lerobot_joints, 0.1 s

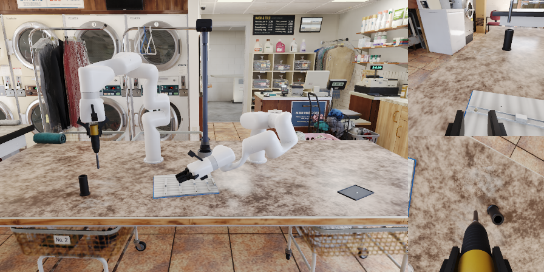R joints 31 1 -53 102 1 77 -47, 514 -502 314, 0 -1 -100, 44 -90 1, 35. L joints -23 82 65 128 -14 -34 -72, 499 -113 81, 34 -89 -30, -93 -36 -1, 26. Camera 1715 -6 627, -96 0 -27, 0 100 0
{"right_j1.pos": 31.4, "right_j2.pos": 1.4, "right_j3.pos": -52.6, "right_j4.pos": 101.9, "right_j5.pos": 0.6, "right_j6.pos": 77.1, "right_j7.pos": -47.2, "right_grip.pos": 40, "left_j1.pos": -23.2, "left_j2.pos": 81.6, "left_j3.pos": 64.9, "left_j4.pos": 127.9, "left_j5.pos": -13.9, "left_j6.pos": -34.1, "left_j7.pos": -72.0, "left_grip.pos": 30}

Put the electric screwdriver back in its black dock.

{"right_j1.pos": 30.5, "right_j2.pos": 4.5, "right_j3.pos": -56.4, "right_j4.pos": 100.6, "right_j5.pos": 3.1, "right_j6.pos": 76.5, "right_j7.pos": -61.3, "right_grip.pos": 0, "left_j1.pos": -23.2, "left_j2.pos": 81.7, "left_j3.pos": 64.9, "left_j4.pos": 127.9, "left_j5.pos": -14.0, "left_j6.pos": -34.1, "left_j7.pos": -72.0, "left_grip.pos": 30}
